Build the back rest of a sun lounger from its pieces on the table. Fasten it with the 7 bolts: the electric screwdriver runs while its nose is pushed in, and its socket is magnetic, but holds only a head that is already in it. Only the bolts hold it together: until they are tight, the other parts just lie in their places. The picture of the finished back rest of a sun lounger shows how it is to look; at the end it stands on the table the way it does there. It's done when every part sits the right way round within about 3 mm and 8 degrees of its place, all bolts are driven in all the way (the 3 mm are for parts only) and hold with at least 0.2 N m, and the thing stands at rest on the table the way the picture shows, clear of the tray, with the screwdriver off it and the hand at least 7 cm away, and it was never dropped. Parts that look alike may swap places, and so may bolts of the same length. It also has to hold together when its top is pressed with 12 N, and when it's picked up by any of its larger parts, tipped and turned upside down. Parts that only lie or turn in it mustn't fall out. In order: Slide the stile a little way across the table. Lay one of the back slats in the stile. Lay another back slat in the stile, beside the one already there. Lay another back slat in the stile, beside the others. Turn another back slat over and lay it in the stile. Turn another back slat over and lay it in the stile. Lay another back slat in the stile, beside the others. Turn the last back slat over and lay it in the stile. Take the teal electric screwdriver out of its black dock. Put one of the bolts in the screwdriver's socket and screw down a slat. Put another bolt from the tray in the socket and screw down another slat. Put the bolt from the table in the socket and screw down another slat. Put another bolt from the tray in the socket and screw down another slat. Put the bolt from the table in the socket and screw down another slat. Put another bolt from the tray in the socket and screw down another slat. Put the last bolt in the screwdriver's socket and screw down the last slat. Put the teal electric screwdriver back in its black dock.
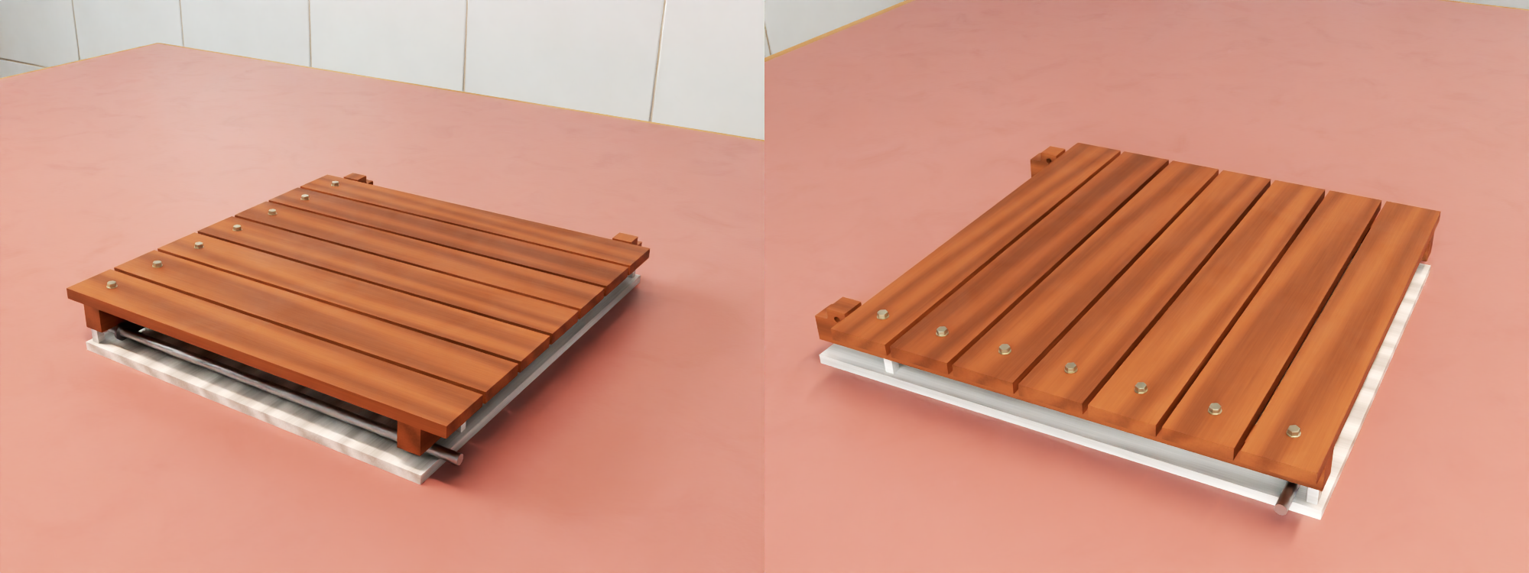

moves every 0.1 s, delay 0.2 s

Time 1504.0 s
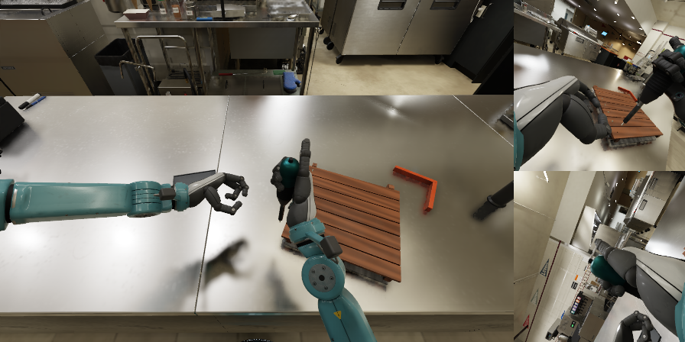C548 R504575323420460545550498587000t566596578i520529579m505525564e552614216 L493612324587538468466500406008t518469606i518436608m507457574e389560283 E500548

B500491500
hold
hold
hold
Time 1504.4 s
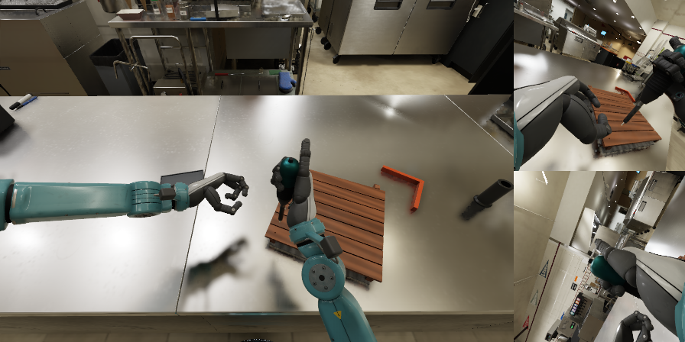C548 R504575323420460545550498587000t566596578i520529579m505525564e555614216 L493612324587538469466500406008t518469606i518436608m507457574e391560283 E500548

hold
hold
hold
hold
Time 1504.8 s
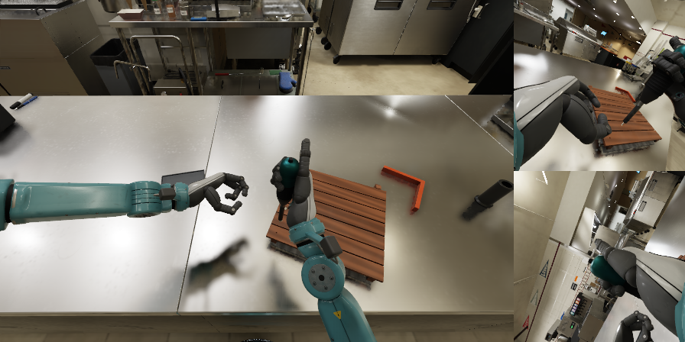C548 R504575323420460545550498587000t566596578i520529579m505525564e555614216 L494612324587537468466500406008t518469606i518436608m507457574e392560283 E500548

R500500499
hold
hold
hold
hold
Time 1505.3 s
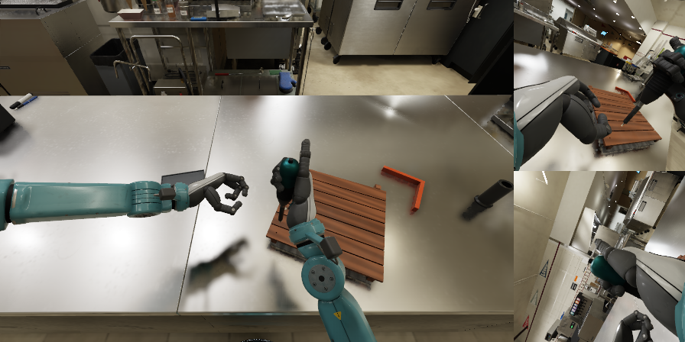C548 R504575322420460545550498587000t566596578i520529579m505525564e555614216 L494612324587537468466500406008t518469606i518436608m507457574e392560283 E500548

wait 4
R500502500 L500503500
R499506500 L499507500
R498512500 L499512500
R498517500 L498517500
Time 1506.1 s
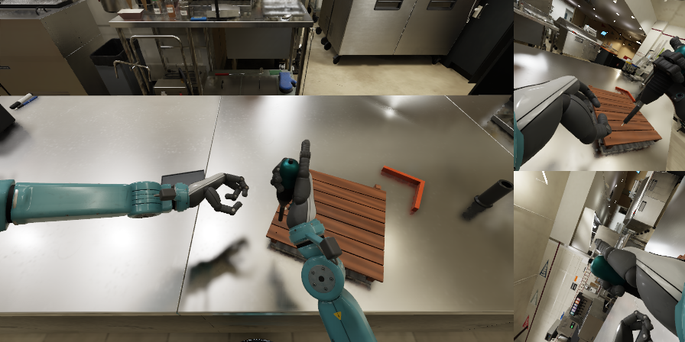C548 R504576322420460545550498587000t566596578i520529579m505525564e556614216 L494613324587537468466500406008t518469606i518436608m507457574e392560283 E500548

R498518500 L498520500
R498517501 L499521501
R498515501499500500500 L500517500
R499511501 L499511499
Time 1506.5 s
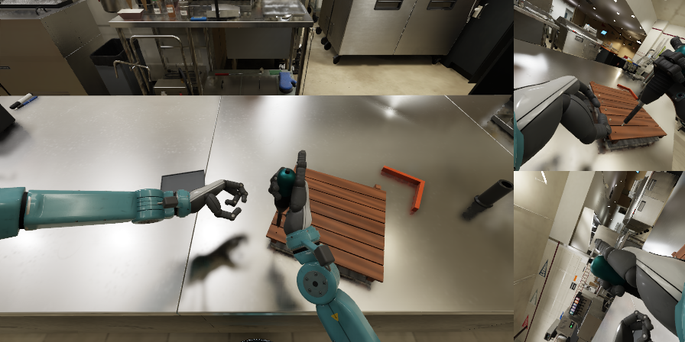C548 R504582322420459545550498587000t566596578i520529579m505525564e563615219 L493620324587537468466500406008t518469606i518436608m507457574e393564283 E500548

R499506500 L499505500
hold
hold
hold
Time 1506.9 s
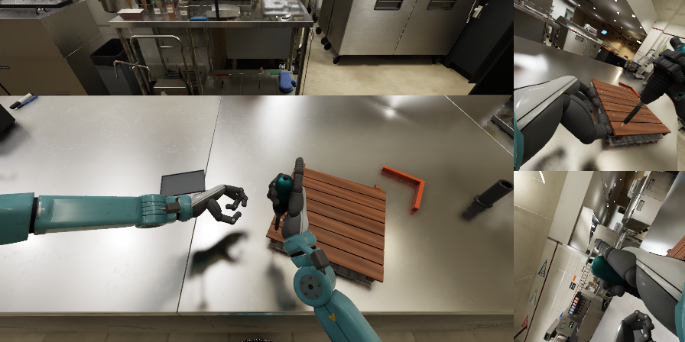C548 R503587323421459545550499587000t566596578i520529579m505525564e566615221 L493624324587537469466500406008t518469606i518436608m507457574e395567283 E500548

hold
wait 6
Lt500502503i499497504m499500503
Lt500512512i499486513m499497518
Lt501524517i501471517m498483538
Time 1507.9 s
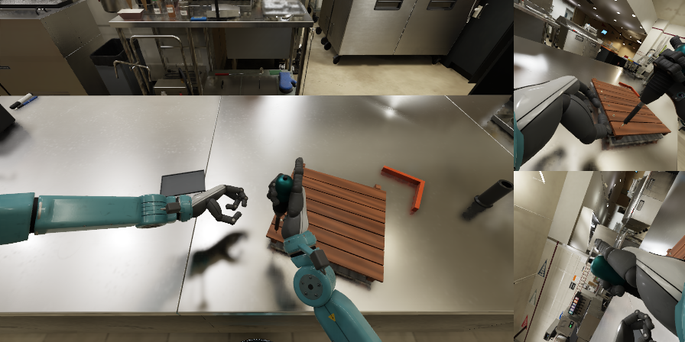C548 R503587323420459545550499587000t566596578i520529579m505525564e566615221 L493624324587537469466500406008t518469606i518436608m507457574e395567283 E500548

Lt500535513i503467510m498452545
Lt500529505i504475501m499442530
Lt497518499
Lt497508498m500479500
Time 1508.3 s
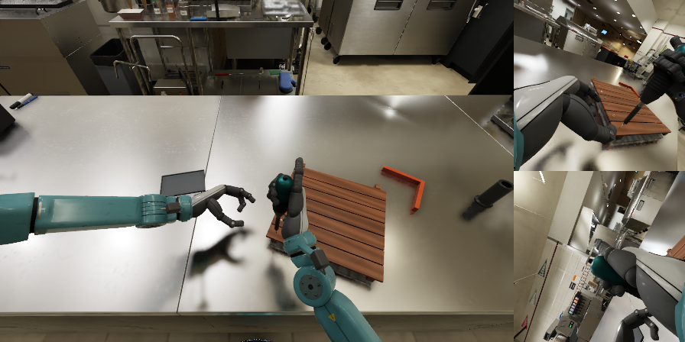C548 R503587323420459545550499587000t566596578i520529579m505525564e566615221 L493624324587537469466500406056t518494624i518407626m504439615e395567283 E500548

hold
hold
hold
hold
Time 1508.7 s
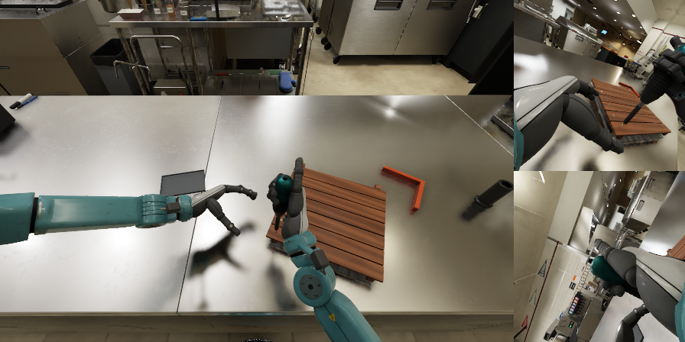C548 R503587323420459545550499587000t566596578i520529579m505525564e566615221 L493624324587537469466500406096t515512623i521395624m504394625e395567283 E500548

hold
hold
hold
hold
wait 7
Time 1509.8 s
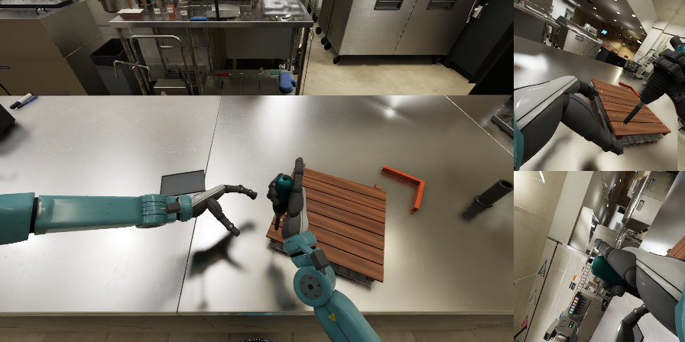C548 R503587323420460545550499587000t566596578i520529579m505525564e566615221 L493624324587537469466500406096t515512623i521395624m504394625e395567283 E500548

hold
hold
hold
hold
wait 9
